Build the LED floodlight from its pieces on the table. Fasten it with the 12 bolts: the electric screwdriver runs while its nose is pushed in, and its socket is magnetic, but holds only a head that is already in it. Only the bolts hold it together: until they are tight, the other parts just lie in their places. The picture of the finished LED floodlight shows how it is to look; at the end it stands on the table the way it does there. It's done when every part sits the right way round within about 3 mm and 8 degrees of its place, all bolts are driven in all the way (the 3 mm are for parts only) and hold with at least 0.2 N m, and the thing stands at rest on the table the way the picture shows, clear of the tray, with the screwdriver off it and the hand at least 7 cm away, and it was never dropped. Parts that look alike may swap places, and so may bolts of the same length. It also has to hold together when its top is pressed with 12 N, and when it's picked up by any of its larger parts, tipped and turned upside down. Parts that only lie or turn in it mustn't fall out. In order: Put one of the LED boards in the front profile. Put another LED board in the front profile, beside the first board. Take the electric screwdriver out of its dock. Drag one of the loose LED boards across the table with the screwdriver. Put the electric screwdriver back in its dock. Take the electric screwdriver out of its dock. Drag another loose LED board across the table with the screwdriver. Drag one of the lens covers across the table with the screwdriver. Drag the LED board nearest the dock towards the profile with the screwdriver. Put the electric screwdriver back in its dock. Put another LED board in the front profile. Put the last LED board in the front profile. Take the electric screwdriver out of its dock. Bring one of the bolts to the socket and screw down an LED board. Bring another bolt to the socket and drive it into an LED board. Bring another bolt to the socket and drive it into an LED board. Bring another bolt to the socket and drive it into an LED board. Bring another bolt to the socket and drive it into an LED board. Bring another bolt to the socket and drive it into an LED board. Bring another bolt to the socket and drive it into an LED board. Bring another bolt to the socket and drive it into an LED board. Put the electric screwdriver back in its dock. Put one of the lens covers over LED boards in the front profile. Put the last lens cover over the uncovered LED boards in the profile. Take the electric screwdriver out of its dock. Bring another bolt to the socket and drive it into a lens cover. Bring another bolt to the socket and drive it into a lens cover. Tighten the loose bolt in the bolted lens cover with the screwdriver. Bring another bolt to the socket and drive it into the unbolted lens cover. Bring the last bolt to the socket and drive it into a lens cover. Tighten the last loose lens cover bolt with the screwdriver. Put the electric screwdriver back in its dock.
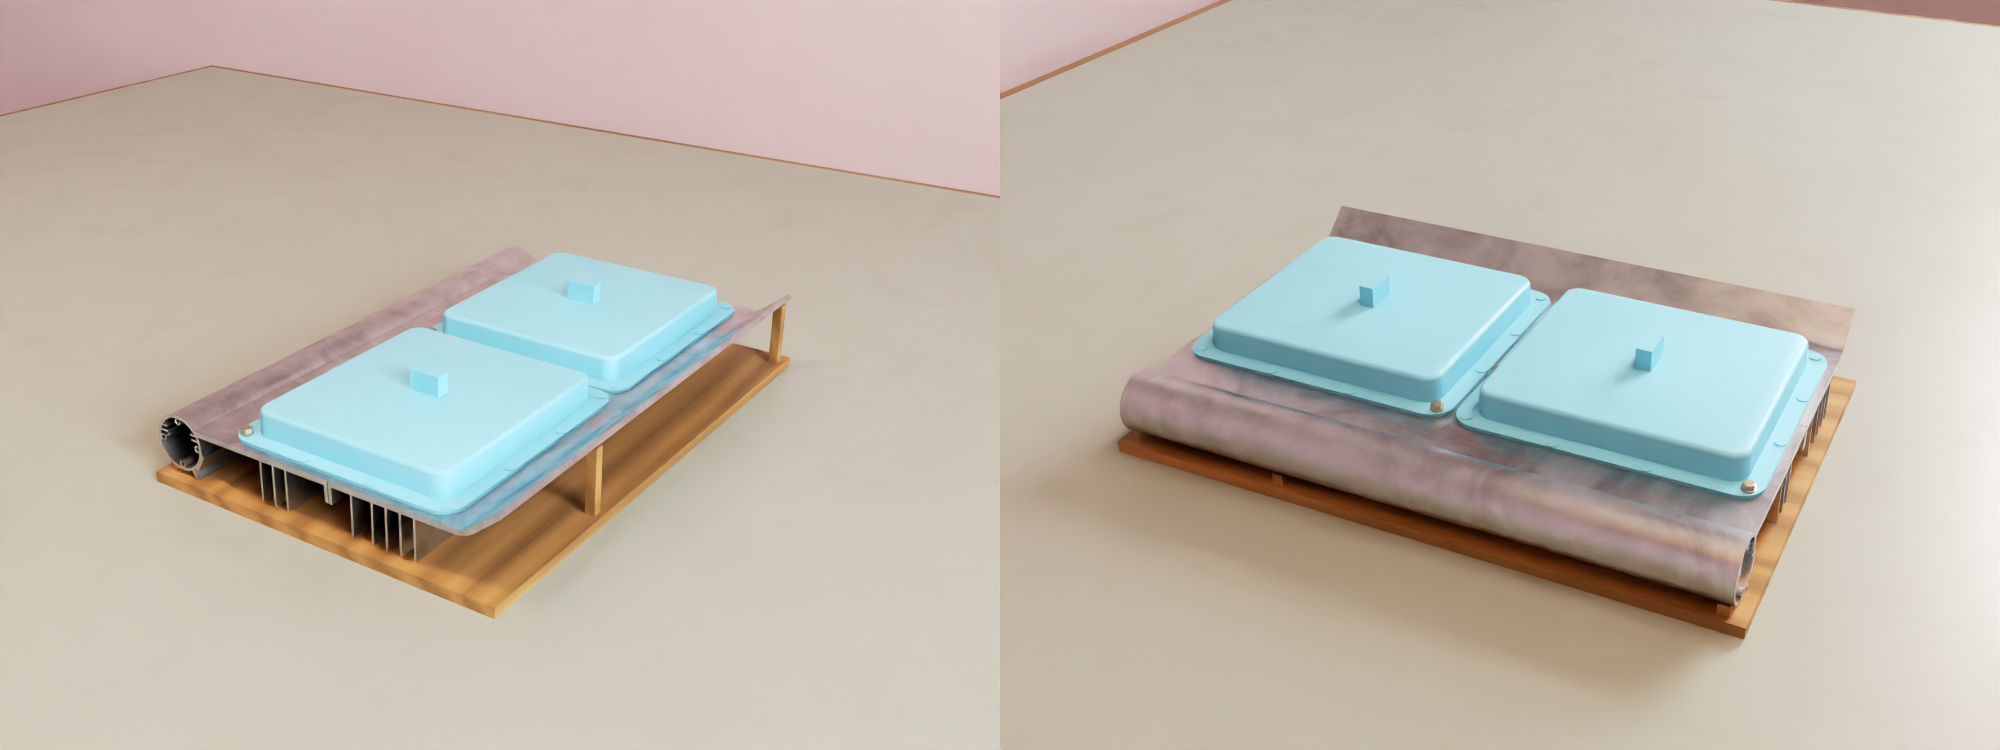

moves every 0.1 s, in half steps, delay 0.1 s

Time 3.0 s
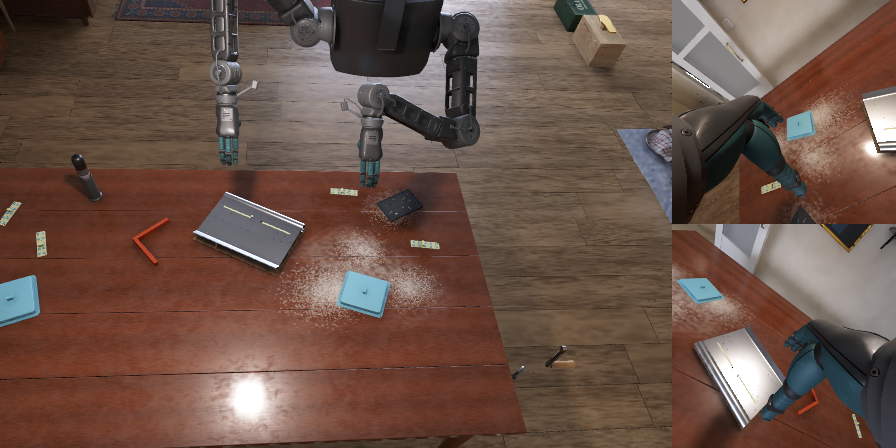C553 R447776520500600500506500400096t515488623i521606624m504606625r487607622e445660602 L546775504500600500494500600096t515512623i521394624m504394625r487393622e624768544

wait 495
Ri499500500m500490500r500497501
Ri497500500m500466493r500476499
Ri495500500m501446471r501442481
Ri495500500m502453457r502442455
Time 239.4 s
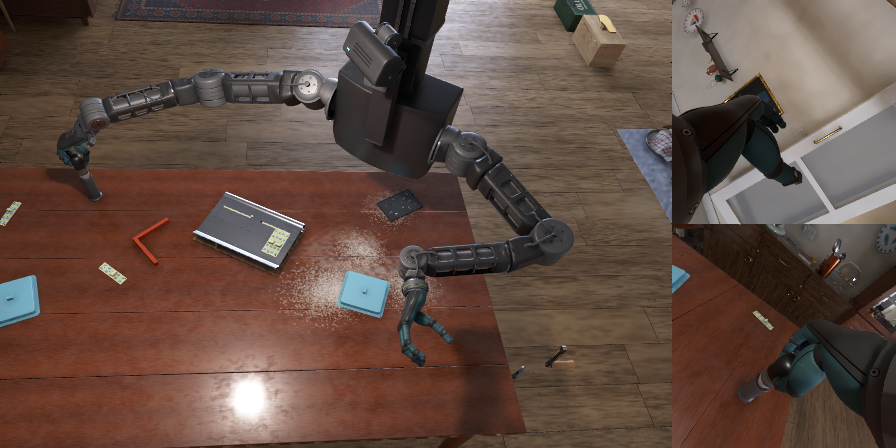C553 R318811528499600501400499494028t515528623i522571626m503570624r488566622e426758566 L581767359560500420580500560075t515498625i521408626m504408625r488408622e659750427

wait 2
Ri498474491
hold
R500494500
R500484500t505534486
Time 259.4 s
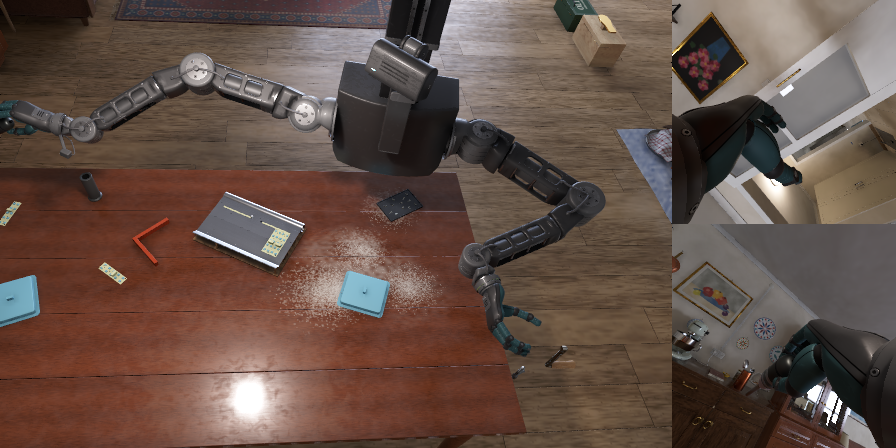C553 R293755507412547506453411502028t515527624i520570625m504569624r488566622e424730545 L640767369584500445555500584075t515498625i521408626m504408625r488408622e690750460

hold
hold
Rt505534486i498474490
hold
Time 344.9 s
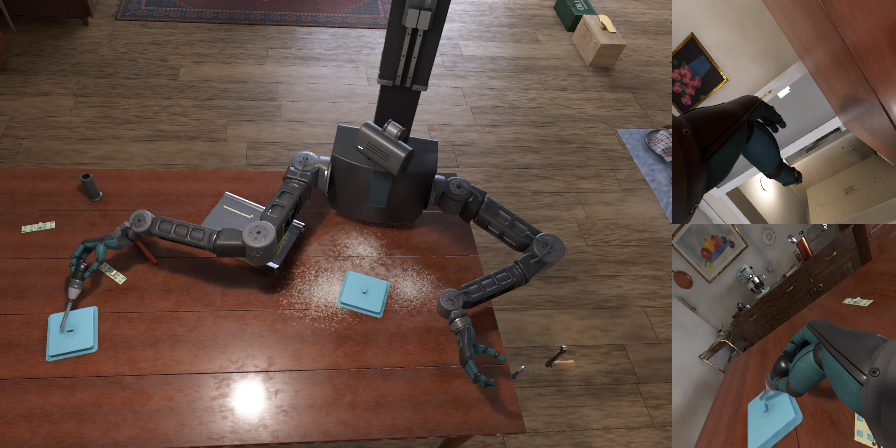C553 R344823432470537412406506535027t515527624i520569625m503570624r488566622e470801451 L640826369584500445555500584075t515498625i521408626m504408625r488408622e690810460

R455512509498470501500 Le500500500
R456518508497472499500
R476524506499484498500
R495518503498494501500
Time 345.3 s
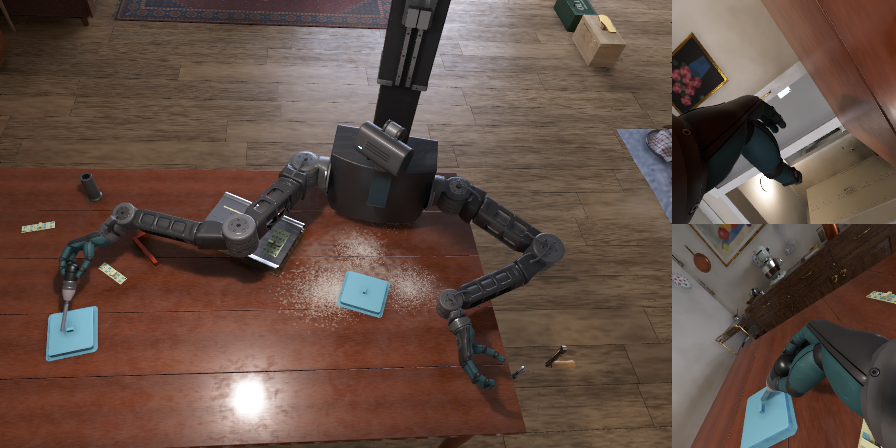C553 R336826434486536408402507518027t515527624i520569625m503570624r488566622e457803457 L639827369584500445555500584075t515498625i521408626m504408625r488408622e690810460

R508514498
R512508498
R517502498500500500500i500475490
R521498498500496500500
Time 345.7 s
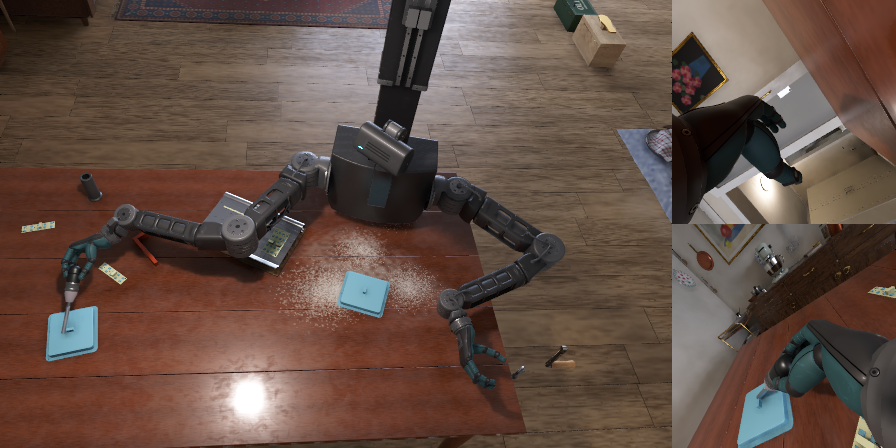C553 R338829433486535407402506517027t515527624i520569625m503570624r488566622e457805458 L640826369584500445555500584075t515498625i521408626m504408625r488408622e690810460

R533498498500492500500e515492490
R542498498500486500500
R546498496500484500500i500475491
R545500499500484500500
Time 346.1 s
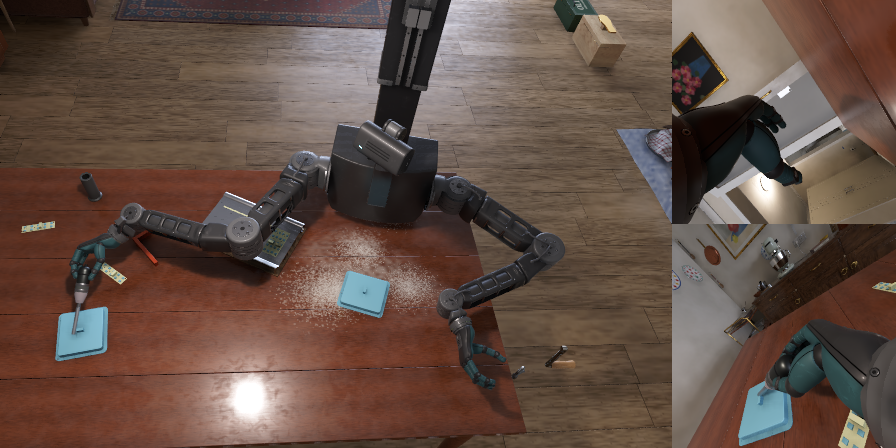C553 R348828433494536407401506509027t515527624i520569625m503569624r488566622e461804455 L640827369584500445555500584075t515498625i521408626m504408625r488408622e690810460

R547498499499486498500
R548498501499486498500
R547498502500486500500e518492490
R544498506500486500500
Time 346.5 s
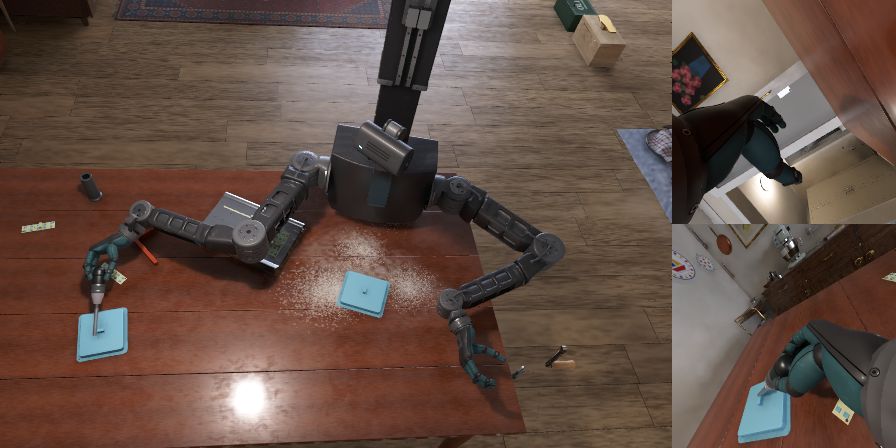C553 R358828433503536407400506499027t515527624i520569625m503570624r488566622e466804452 L640826369584500445555500584075t515498625i521408626m504408625r488408622e690809459

R546498505500486500500
R548500504500486500500
R548498501500484500500
R545498503499486498500
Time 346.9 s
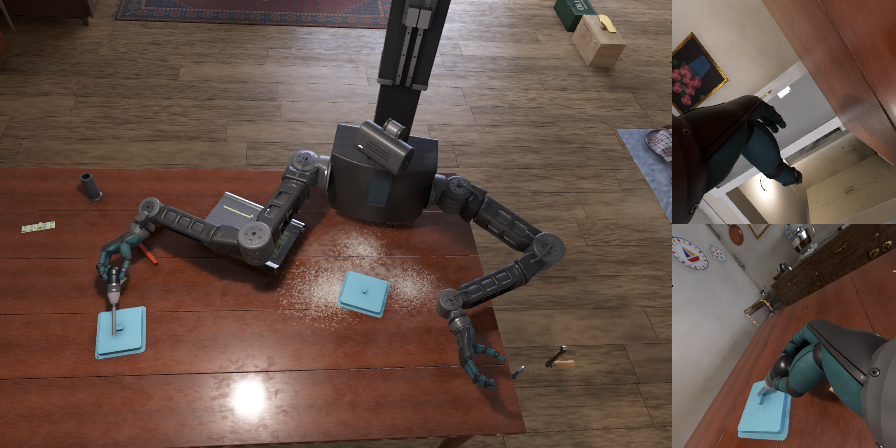C553 R369828434513536407401506489027t515527624i520569625m503570624r488566622e470804451 L640827369584500445555500584075t515498625i521408626m504408625r488408622e690809459

R544498506499486498500
R542496507500486500500e512492496
R530486504500488500500 Le501506502
R512476501
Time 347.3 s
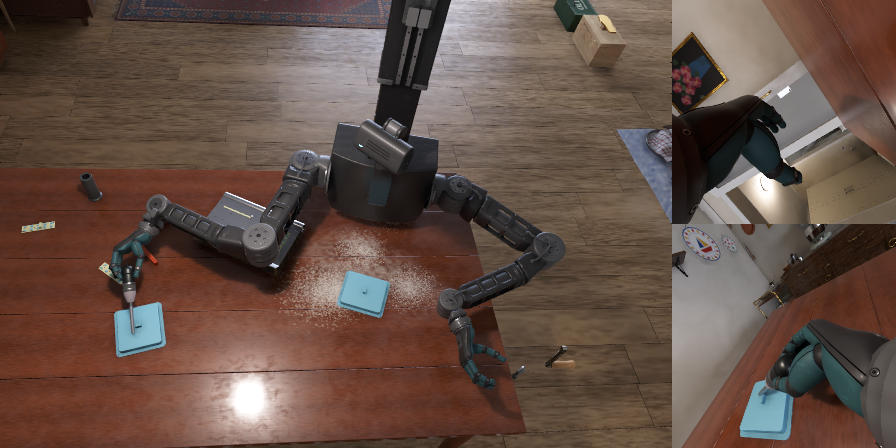C553 R377828435520536409402506481027t515527624i520569625m503570624r488566622e473803450 L640826369584500445555500584075t515498625i521408626m504408625r488408622e690809459

R496466497
R489460497500498500500t505534486
R490476499
R496490500
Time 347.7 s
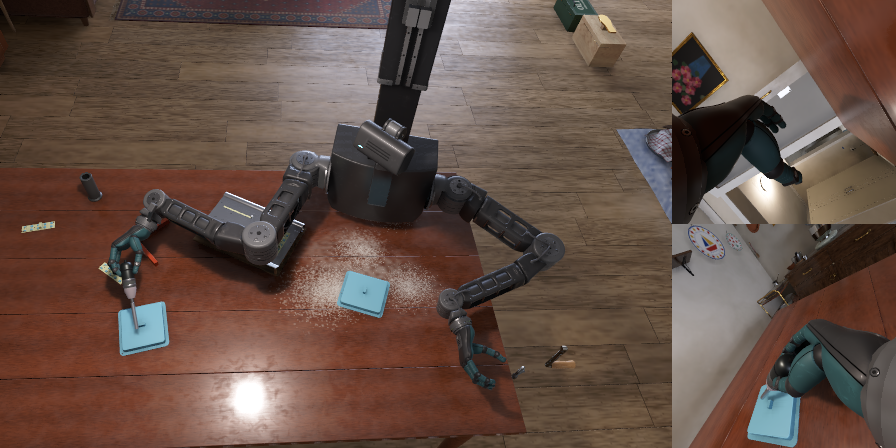C553 R377821434522536409403507479027t515527624i520569625m503570624r488566622e472800450 L639827369584500445555500584075t515498625i521408626m504408625r488408622e690810460

hold
hold
hold
hold
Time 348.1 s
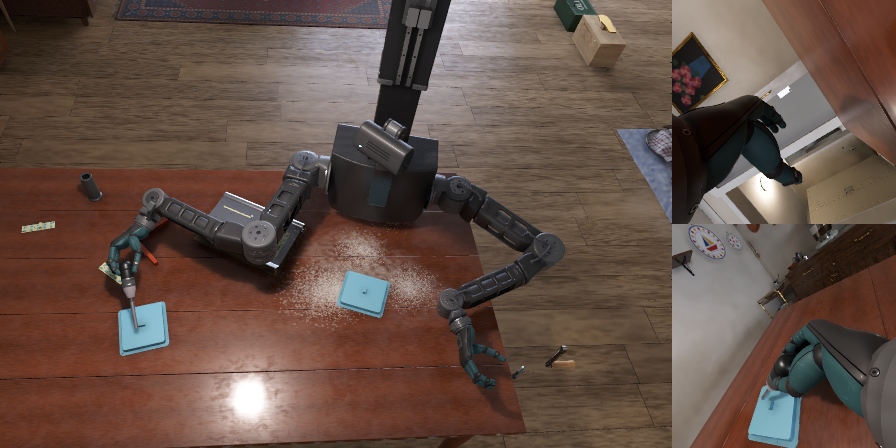C553 R377821435522536409403507479027t515527624i520569625m503570624r488566622e472800450 L640827369584500445555500584075t515498625i521408626m504408625r488408622e690810460

hold
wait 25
Rm502492498
hold
Rm501492498
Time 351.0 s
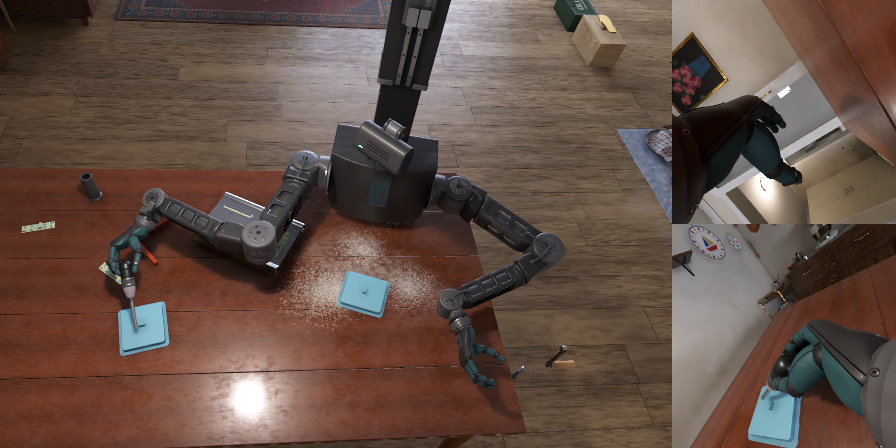C553 R377821435522536409403507479027t515527624i520569625m504570624r488566622e472800450 L640827369584500445555500584075t515498625i521408626m504408625r488408622e690810460

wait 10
L500498500
R500490500 L500492500
R500480500e500482500 L500482500e500482500
R499470498e500468500 L499472498e499468498
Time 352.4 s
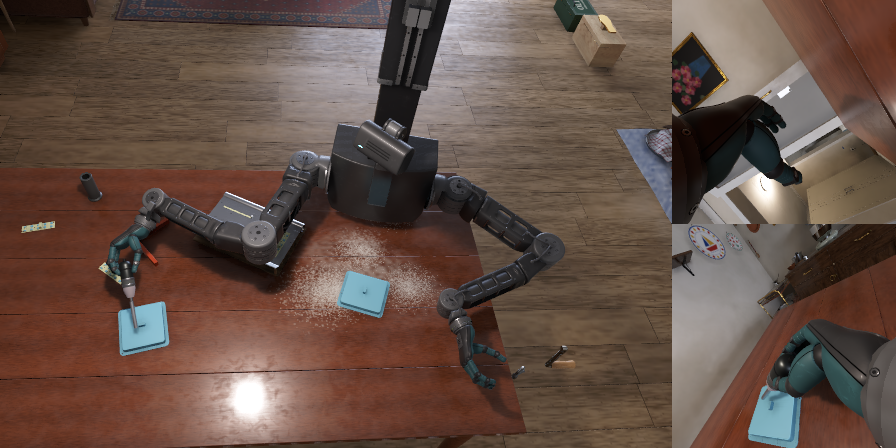C553 R377820435522536409403507479027t515527624i520569625m504570624r488566622e472800450 L640826369584500445555500584075t515498625i521408626m504408625r488408622e690810460

R497460499e500458500 L499462498e499458498
R497454499e500454500 L499456498e500454500
R498446501e500446500 L500448500e500446500
R500438500e500438500 L500442500e500440500
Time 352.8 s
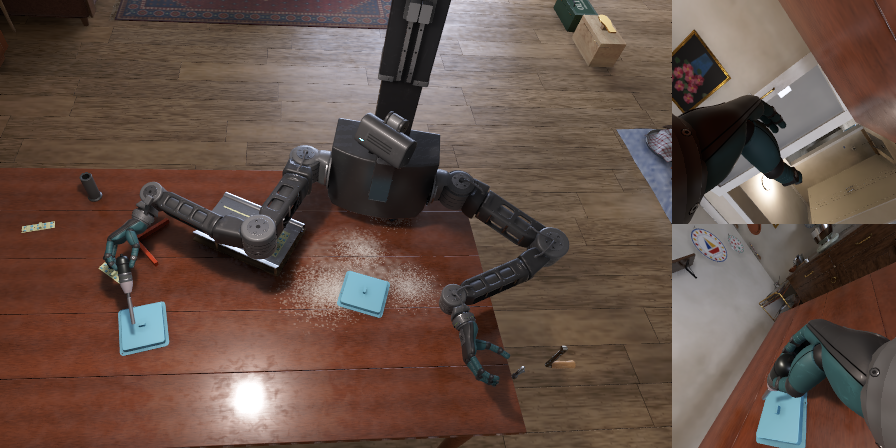C553 R376812434522536409403507479027t515527624i520569625m504570624r488566622e472792450 L640818369584500445555500584075t515498625i521408626m504408625r488408622e690801460

R500432500e500432500 L500434500e500434500
R500428500e500430500 L498430501e498430501
R500426500e499426498 L498428501e498426501
R500424500e499424498 L499426498e498424501
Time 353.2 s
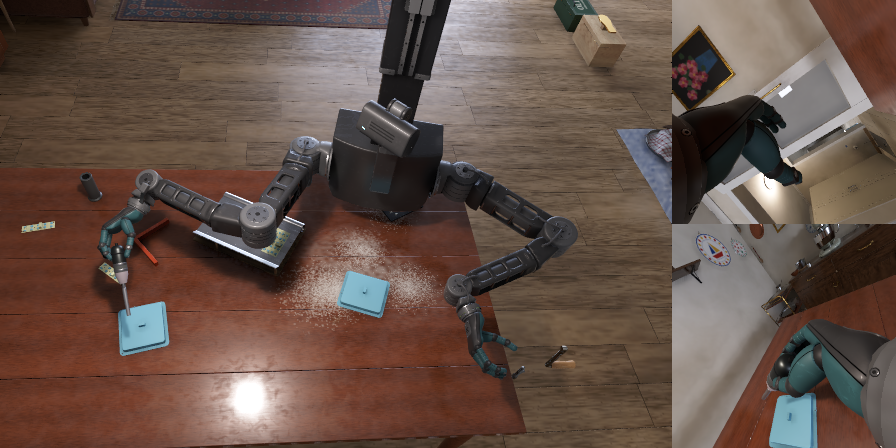C553 R377798435522536409403507479027t515527624i520569625m504570624r488566622e472778450 L640804369584500445555500584075t515498625i521408626m504408625r488408622e690787459

R499424498e498424496 L499424498e498426501
R499426498e497426495 L500426500e499428503
R500428500e496428493 L500430500e499430503
R500432500e496432493 L500434500e498432501
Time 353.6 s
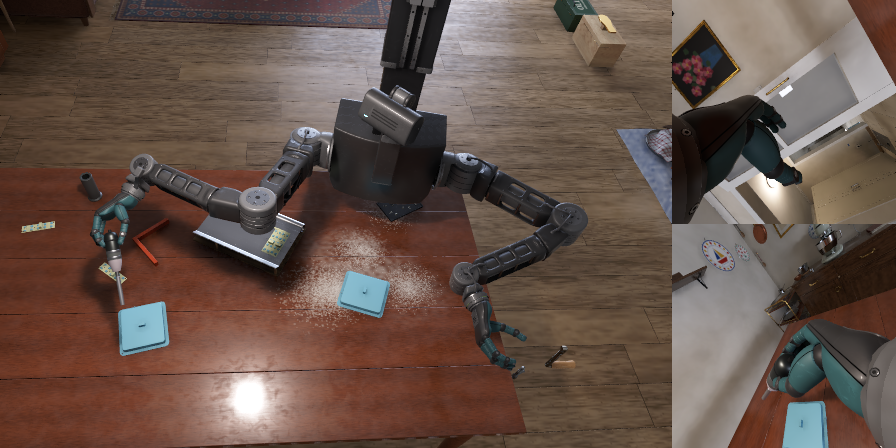C553 R377782434522536409403507479027t515527624i520569625m504570624r488566622e472762451 L640788369584500445555500584075t515498625i521408626m504408625r488408622e690771460

R500438500e497436490 L497440499e499438498
R500446500e496442488 L497448499e499446498
R498452501e493450488 L500456500e500454500
R498460501e493460488 L500462500e500462500
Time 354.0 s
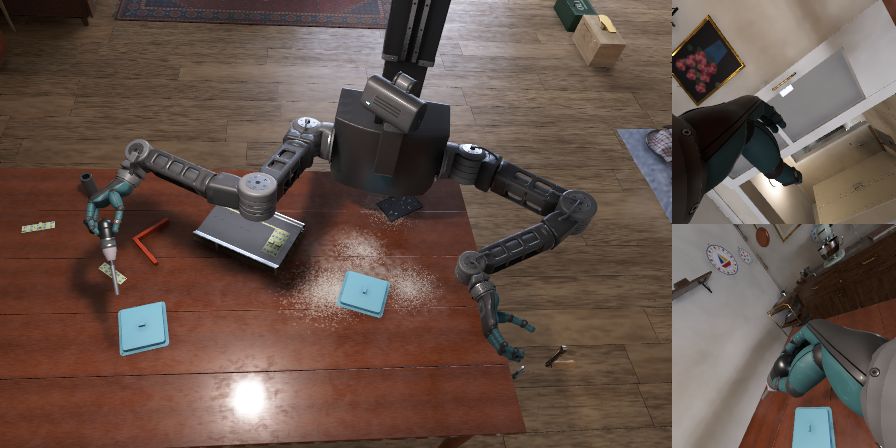C553 R377769435522536409403507479027t515527624i520569625m504570624r488566622e473749451 L639775369584500445555500584075t515498625i521408626m504408625r488408622e690758460

R500470500e495468487 L500472500
R500482500e496478488 L500482500
R500492500e497490490 Le500496500
hold
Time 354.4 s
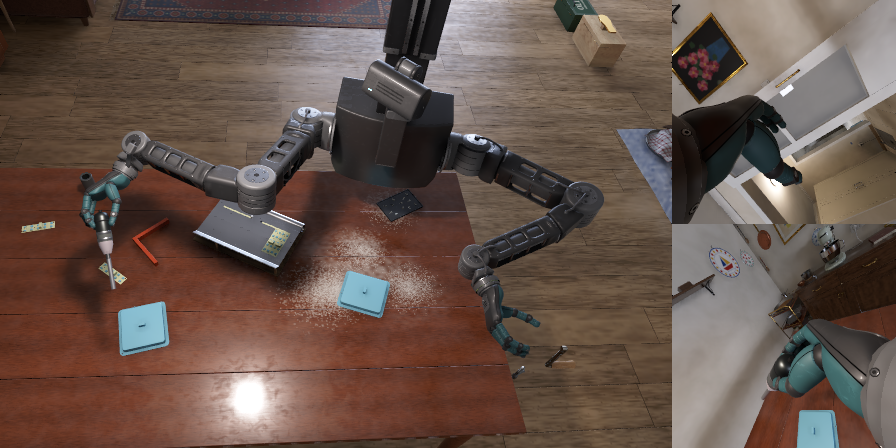C553 R377763434522536409403507479027t515527624i520569625m504570624r488566622e472742451 L640768369584500445555500584075t515498625i521408626m504408625r488408622e690750459

hold
hold
hold
hold
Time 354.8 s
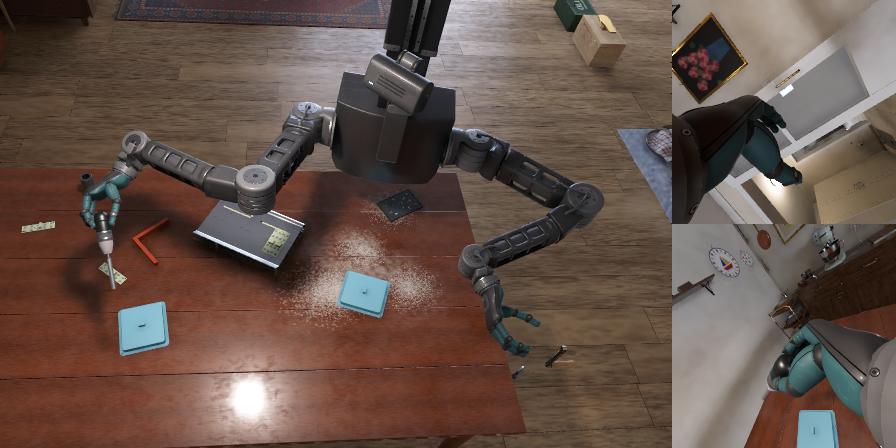C553 R377763435522536409403507479027t515527624i520569625m504570624r488566622e472742450 L640768369584500445555500584075t515498625i521408626m504408625r488408622e690751459

hold
Rt506534486
hold
hold
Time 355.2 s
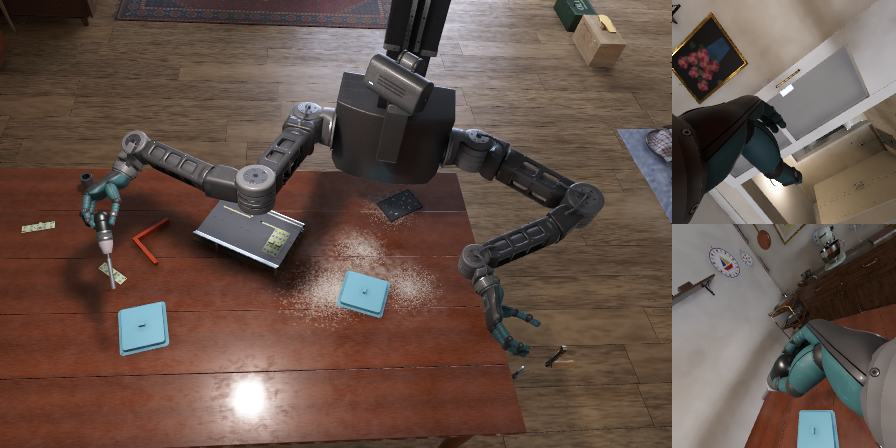C553 R377762435522536409403507479027t515527624i520569625m504570624r488566622e472742450 L640768369584500445555500584075t515498625i521408626m504408625r488408622e690751459

hold
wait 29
R495500503
R481500515505502504500
R464504531510504510500
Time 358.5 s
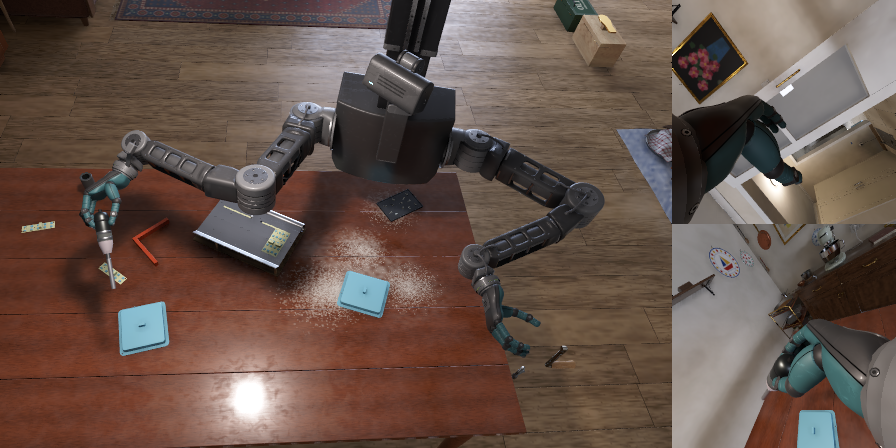C553 R376763435522536409402506479027t515527624i520569625m504570624r488566622e471743451 L640768369584500445555500584075t515498625i521408626m504408625r488408622e690751459

R447508549514504517500
R438512561518506520500
R434516563519508522500
R433518561519508522500e451524527
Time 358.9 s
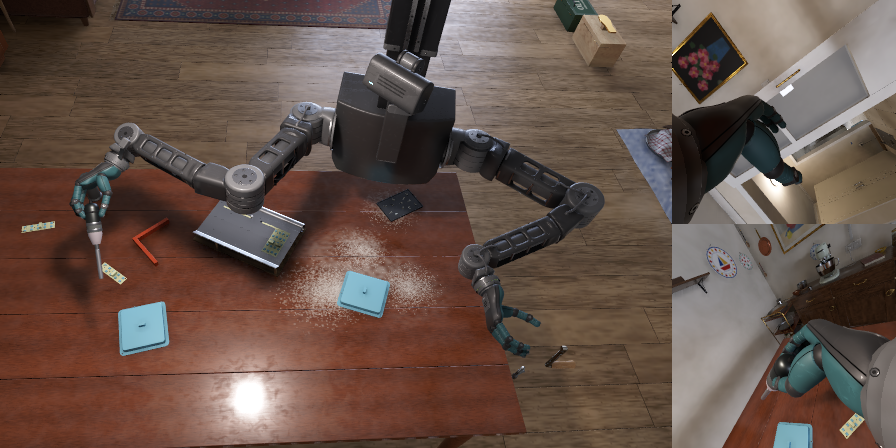C553 R364765446513549414402496483027t515527624i520569625m504570624r488566622e460748455 L640768369584500445555500584075t515498625i521408626m504408625r488408622e690751459

R434520563521508523500 Le500500500
R434522563521508523500e455526531
R435528560521506523500
R433524557520506524500
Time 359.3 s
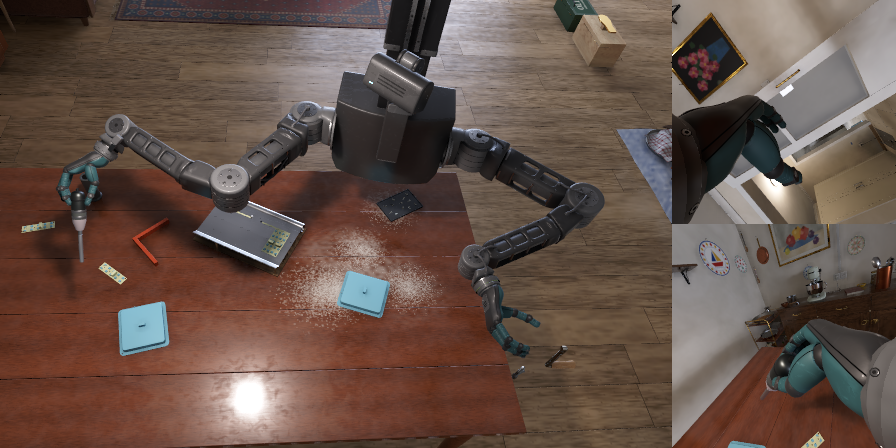C553 R351771458502562422402484486027t516527624i520569625m504570624r488566622e453753460 L640769369584500445555500584075t515498625i521408626m504408625r488408622e690752459

R434532554521508523500t504534486
R434532554521508523500
R434536554520508524500
R436540553520508524500e470528537
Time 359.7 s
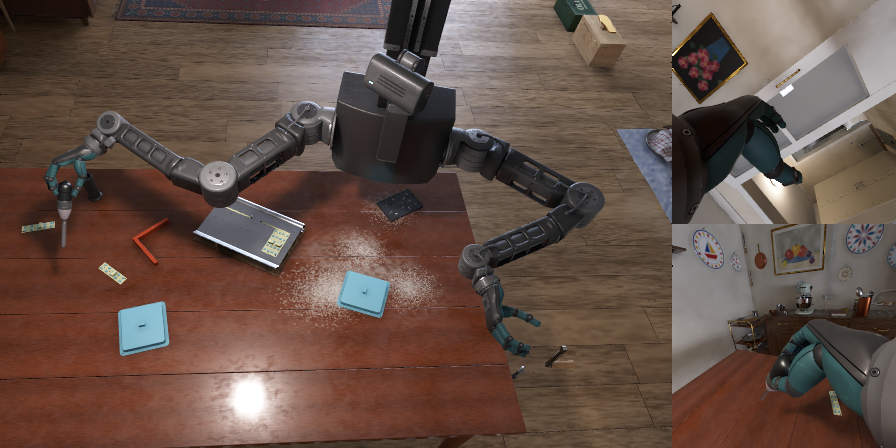C553 R336777470487573433405470486027t515527624i520569625m504570624r488566622e444760469 L640768369584500445555500584075t515498625i521408626m504408625r488408622e690751459

R439544551520508524500
R438544549520508524500m501491497
R436546550521508523500
R436548550521508523500
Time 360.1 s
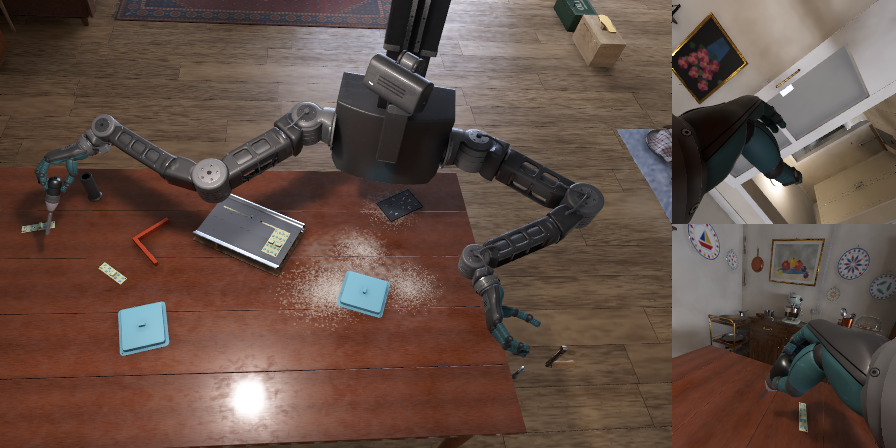C553 R320788483469579447412455485027t515527624i520569625m504570624r488566622e436769480 L640768369584500445555500584075t515498625i521408626m504408625r488408622e690752459

R438548549519508522500
R442552545518506520500
R449558537516506516500e478520553
R461560525511504512500
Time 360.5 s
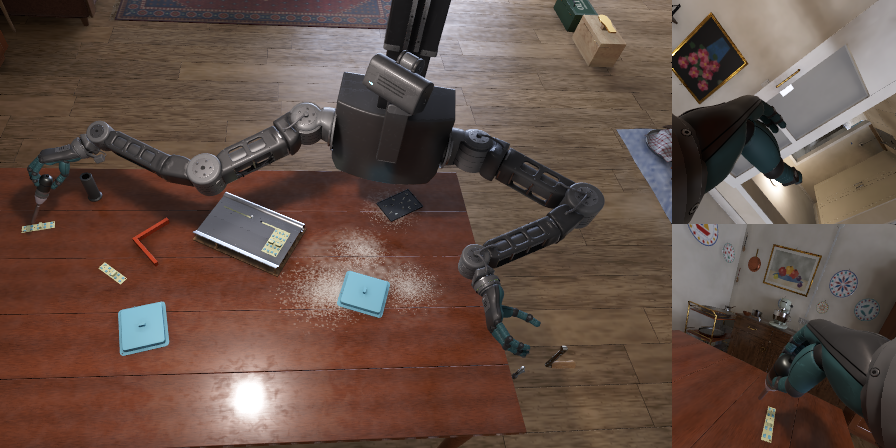C553 R307800494455580460418445481027t516527624i520569625m504570624r488566622e431774492 L640768369584500445555500584075t515498625i521408626m504408625r488408622e690751459

R479556511505502509500
R495546503502502504500i500476491
R500524500
hold
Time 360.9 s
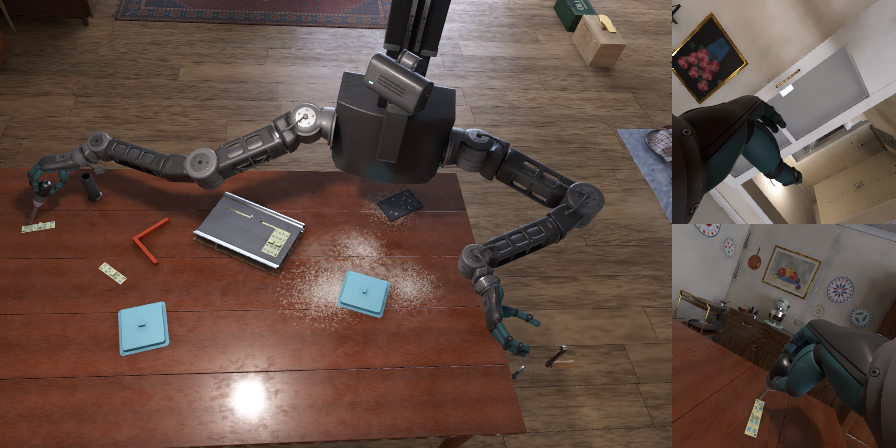C553 R303811497451579464421442481027t516527624i522569625m504570624r488566622e430777497 L640768369584500445555500584075t515498625i521408626m504408625r488408622e690751459

Ri498476491
R500498500
hold
hold
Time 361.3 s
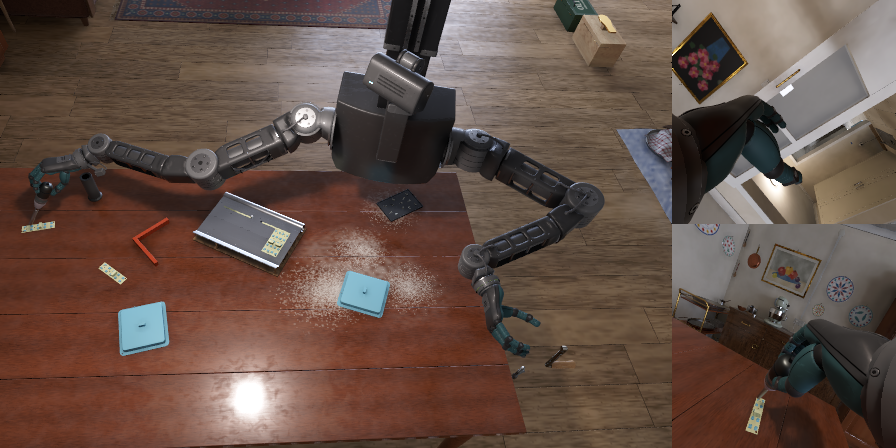C553 R303811497451580464421442481027t516527624i522569625m504570624r488566622e430777497 L640768369584500445555500584075t515498625i521408626m504408625r488408622e690751459

hold
hold
hold
hold
hold
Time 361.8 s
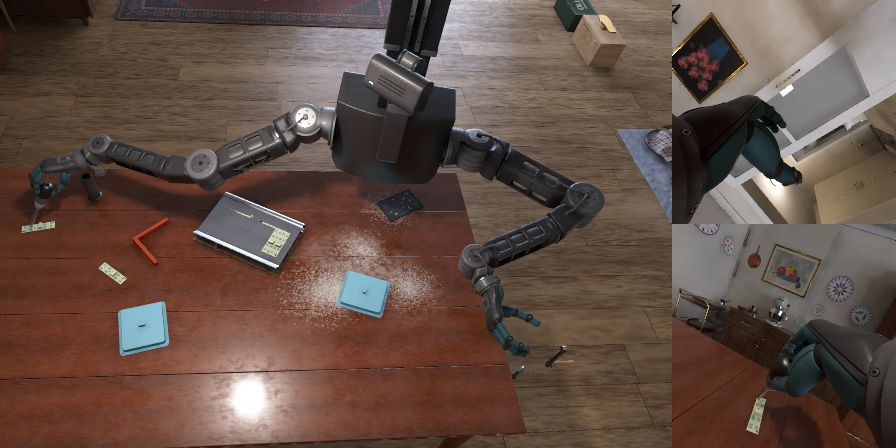C553 R303811496451580464420442481027t516527624i521569625m504570624r488566622e430777497 L640768369584500445555500584075t515498625i521408626m504408625r488408622e690751459

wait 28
Rt505534485
hold
R498502501502502504500m501490497
R497514499506504506500t504534486
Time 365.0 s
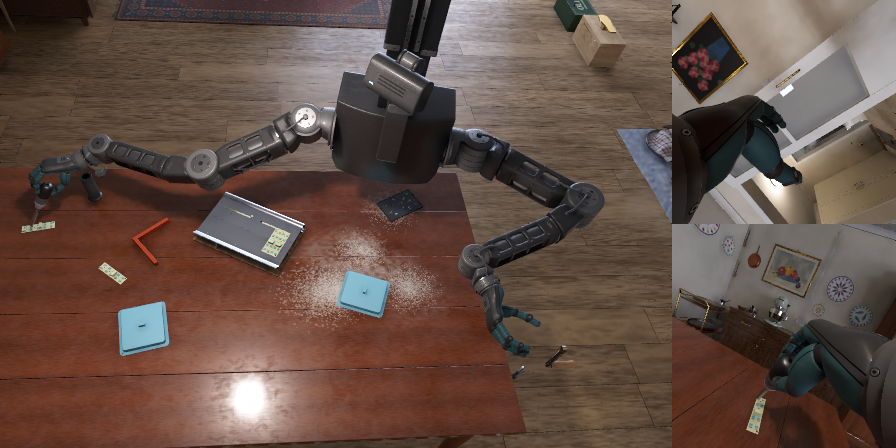C553 R303811497450579465421442481027t517527624i521569625m504570624r488566622e430778496 L640768369584500445555500584075t515498625i521408626m504408625r488408622e690751459

R499524498508506507500
R498526496506506503500
R499520498
R503512501501500502500
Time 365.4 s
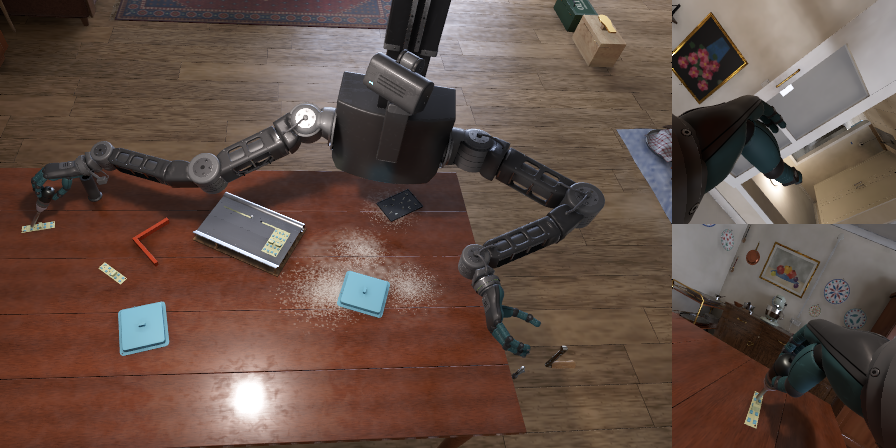C553 R303817496447580470422441481027t517527624i521569625m505570625r488566622e431781496 L640768369584500445555500584075t515498625i521408626m504408625r488408622e690751459

R508508502
R514504504e507502483
R520500507
R529498507
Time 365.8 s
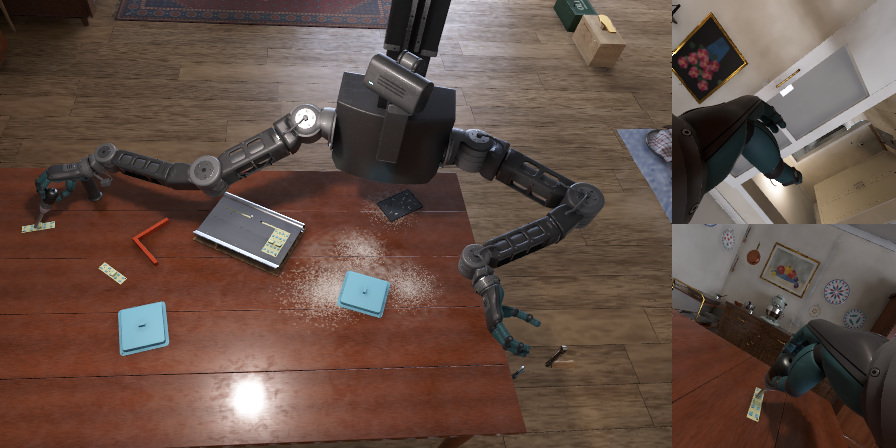C553 R305818497447579470422440481027t517527624i521569625m505570625r488566622e432782494 L640768369584500445555500584075t515498625i521408626m504408625r488408622e690751459

R540498510
R547500511
R550500512
R550498512e530506463
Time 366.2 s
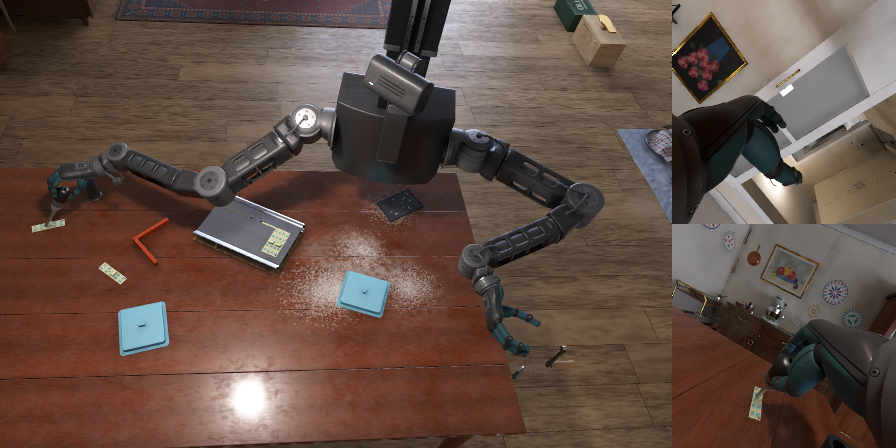C553 R314818499447579470422440481027t517527624i521569625m505570625r488566622e437784487 L640768369584500445555500584075t515498625i521408626m504408625r488408622e690752459

R552498513
R550498512
R550498512
R551496514t503534485
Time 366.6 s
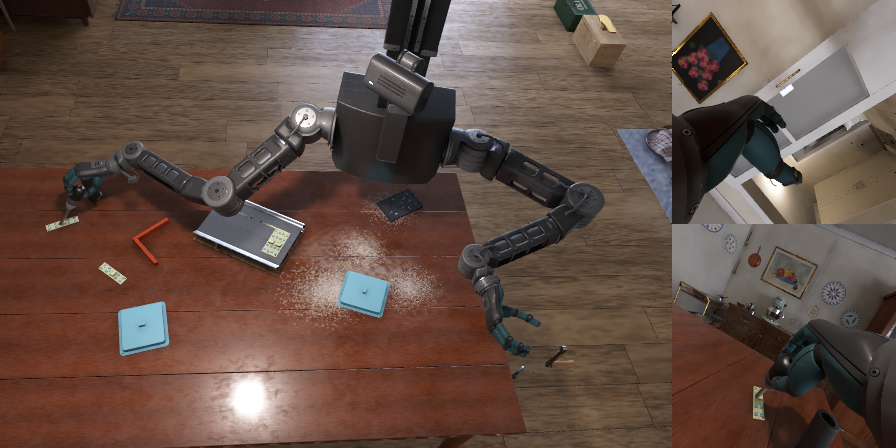C553 R326818502447579470422440481027t517527624i521569625m505570625r488566622e445787478 L640768369584500445555500584075t515498625i521408626m504408625r488408622e690751459

R552498515t503534486e524504473
R550498516
R549498515
R551498514
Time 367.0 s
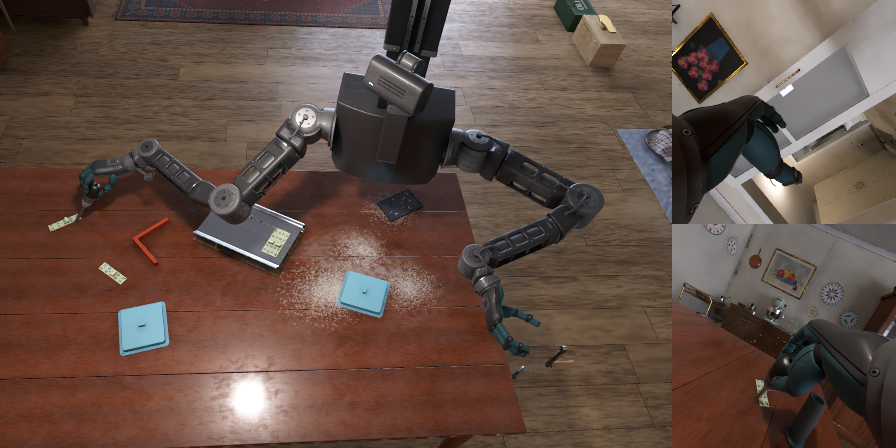C553 R337818506446579470422440481027t517527624i521569625m505570625r488566622e451788473 L640768369584500445555500584075t515498625i521408626m504408625r488408622e690752459

R552498513
R553498514e524502482
R553500514
R552500513500500500500m500490496
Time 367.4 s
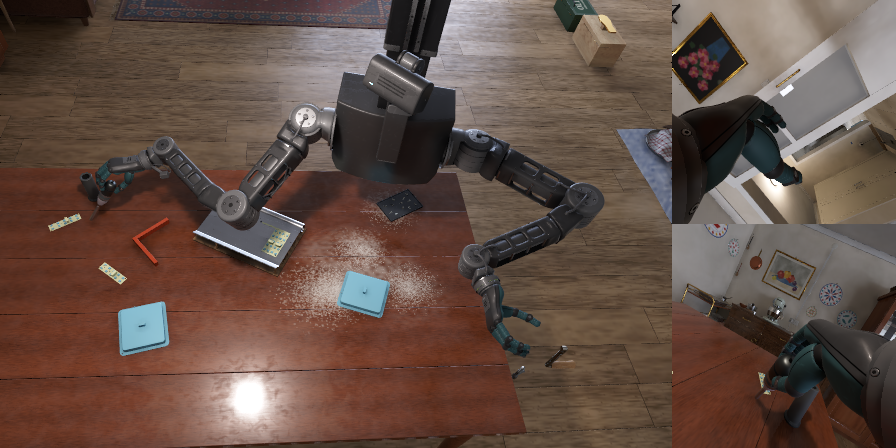C553 R348818508447579470422440481027t517527624i521569625m505570625r488566622e455790470 L640768369584500445555500584075t515498625i521408626m504408625r488408622e690752459

R551502514
R552500515t502533486e520504487
R552498515m501490496
R551498514
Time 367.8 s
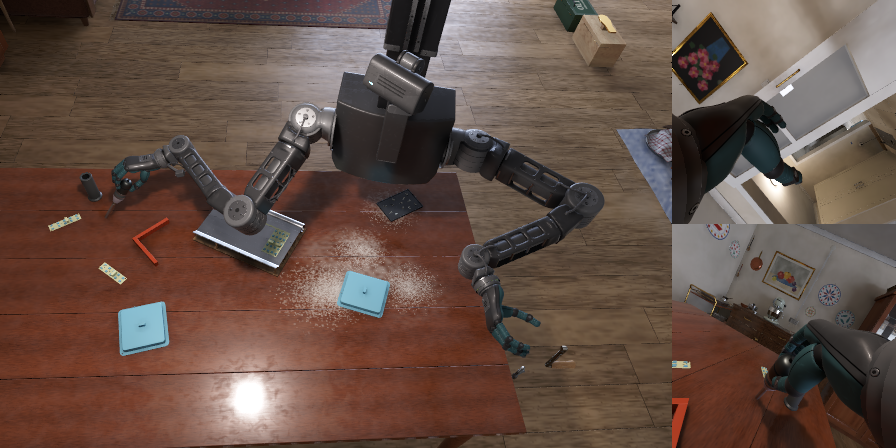C553 R359818511447579470422440481027t516527624i521569625m504570624r488566622e460791467 L640768369584500445555500584075t515498625i521408626m504408625r488408622e690752459

R551500514
R552498515e519502490
R552498515t504533486
R551498514
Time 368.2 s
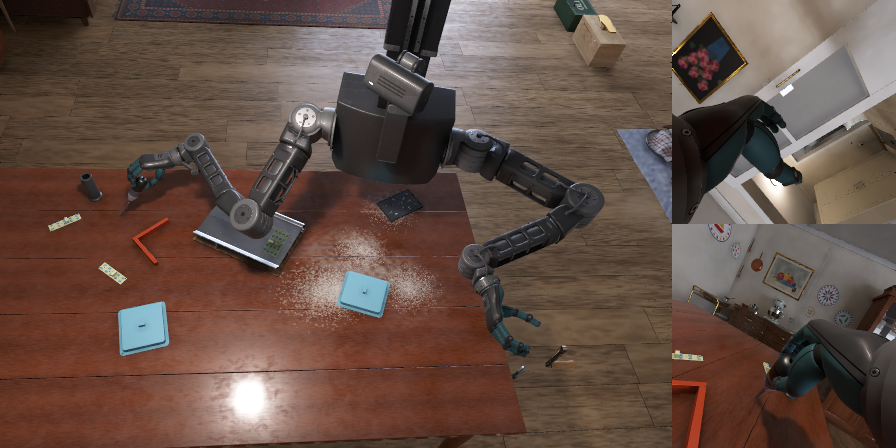C553 R371818514447579471422440481027t515527624i521569625m505570625r488566622e465792465 L640768369584500445555500584075t515498625i521408626m504408625r488408622e690751459

R545494512
R527480508
R508466502e495488496
R496460500
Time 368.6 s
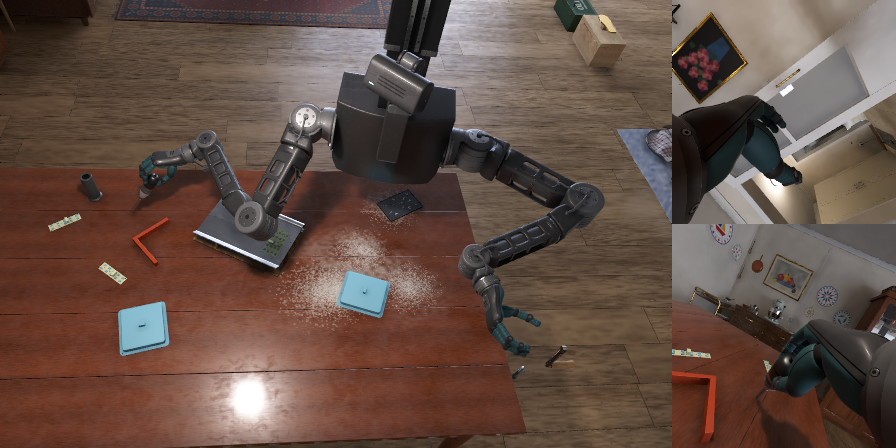C553 R378816516447579471422440481027t515527624i521569625m505570624r488566622e468793463 L640768369584500445555500584075t515498625i521408626m504408625r488408622e690751459

R493468499
R495482498
hold
hold
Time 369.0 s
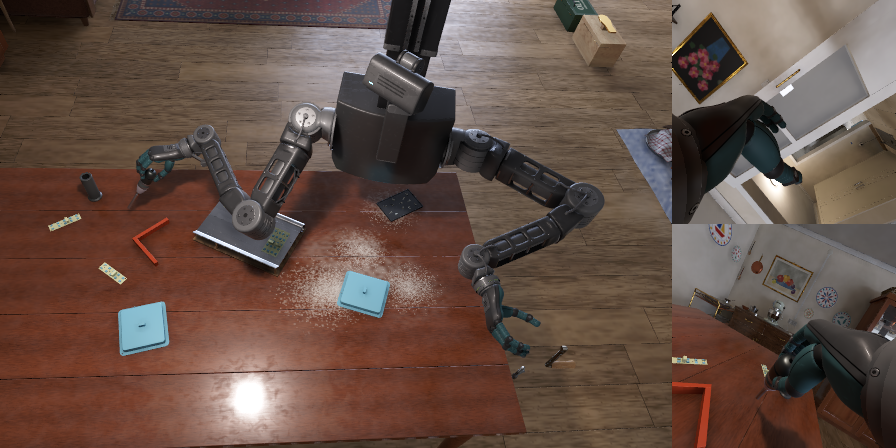C553 R377810516447579470422441481027t515527624i521569625m505570624r488566622e467791463 L640768369584500445555500584075t515498625i521408626m504408625r488408622e690751459

hold
Rt505533486
hold
hold
hold
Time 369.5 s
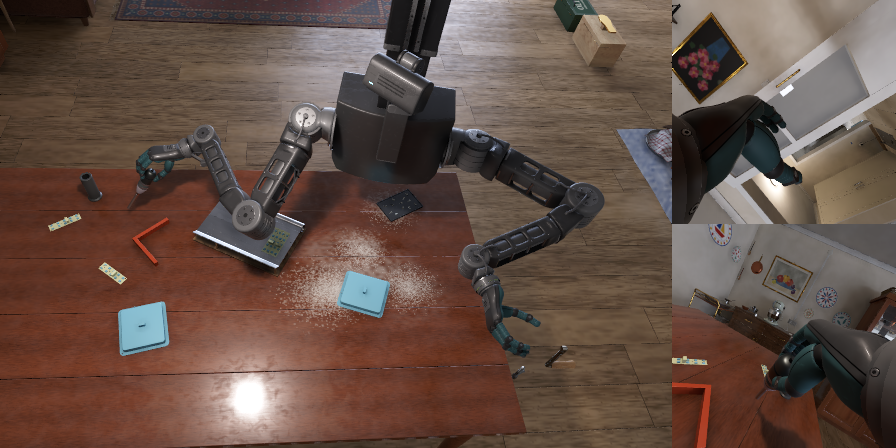C553 R377810516447579470422441481027t516527624i521569625m505570624r488566622e467791463 L640768369584500445555500584075t515498625i521408626m504408625r488408622e690751459

hold
Rt503534486
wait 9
Rt502533486
hold
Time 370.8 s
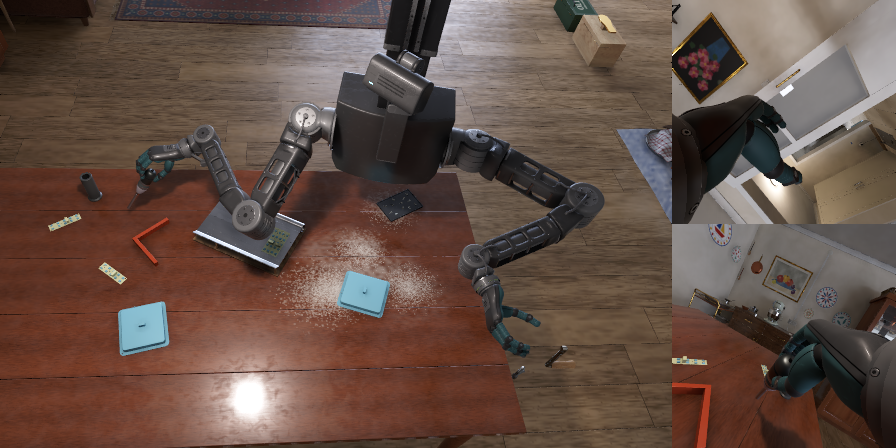C553 R377810516447579470422441481027t516527624i521569625m505570624r488566622e467791463 L640768369584500445555500584075t515498625i521408626m504408625r488408622e690751459

hold
hold
hold
Rt504533486
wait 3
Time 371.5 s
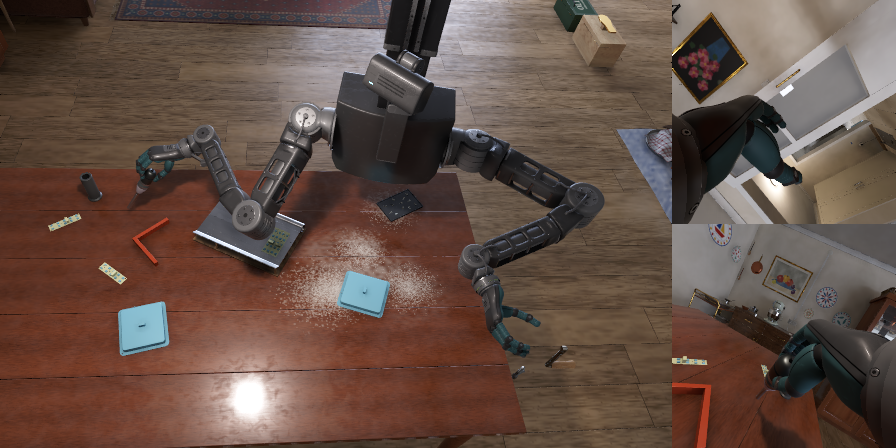C553 R377810516447579470422441481027t516527624i521569625m505570624r488566622e467791463 L640768369584500445555500584075t515498625i521408626m504408625r488408622e690751459

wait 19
Ri498476492m501489496
hold
hold
Ri500476492
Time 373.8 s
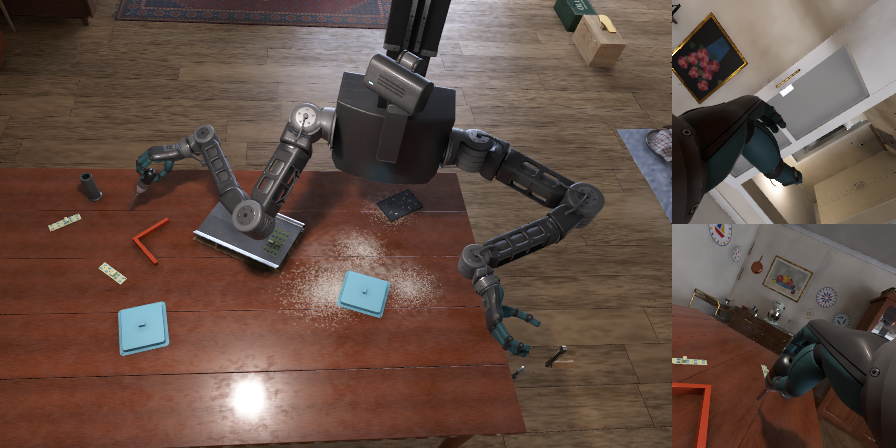C553 R377810516447579470422441481027t516527624i519569625m505570624r488566622e467791463 L640768369584500445555500584075t515498625i521408626m504408625r488408622e690751459

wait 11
Rt503533486
hold
hold
hold
hold
Rt502533486
hold
